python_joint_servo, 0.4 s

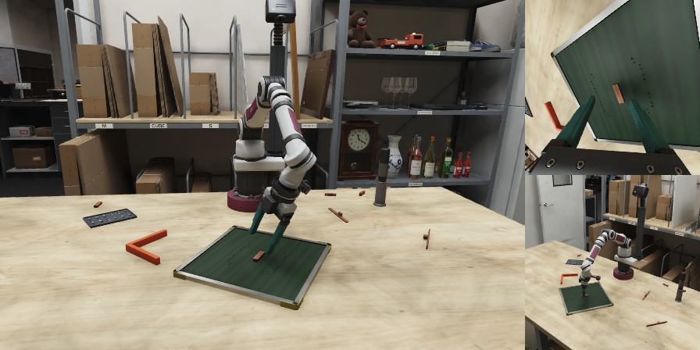R joints -7 56 72 -42 84 49, 440 -14 823, -25 -32 -91, 80 47 -38, 64. Camera 1264 -126 1212, -96 13 -25, 13 99 2
arm.servo_j([-0.126, 0.978, 1.252, -0.728, 1.465, 0.862])
arm.gripper.move(0.064)

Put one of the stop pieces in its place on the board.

arm.servo_j([-0.171, 1.056, 1.152, -0.850, 1.601, 1.294])
arm.gripper.move(0.061)
